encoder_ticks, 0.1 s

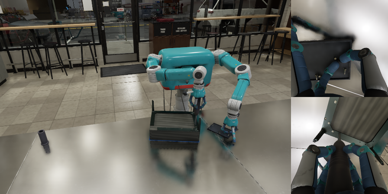R joints 88 31 -61 71 88 -99 -86, 537 -98 219, -1 3 -100, -80 60 3, 25, tips 0 -19 122, 18 0 122, 0 20 122, -19 0 122. L joints 86 25 -102 56 -76 63 124, 563 133 2, 1 0 -100, 20 98 1, 7, tips 0 10 112, 96 0 109, 0 -11 111, -96 0 108. Torso joints 401. Base. Camera 1484 -544 793, -89 12 -45, 15 99 -3
3049,2402,1349,2851,3048,919,1065,25,0,-19,122,18,0,122,0,20,122,-19,0,122,3023,2328,890,2684,1179,2767,3460,7,0,10,112,96,0,109,0,-11,111,-96,0,108,401,0,0,2048

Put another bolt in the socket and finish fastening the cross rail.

3042,2399,1346,2847,3045,925,1060,10,1,5,107,-16,5,97,4,-16,95,13,6,100,3017,2321,891,2671,1180,2767,3453,0,0,5,112,96,0,109,0,-6,111,-96,0,108,401,0,0,2048
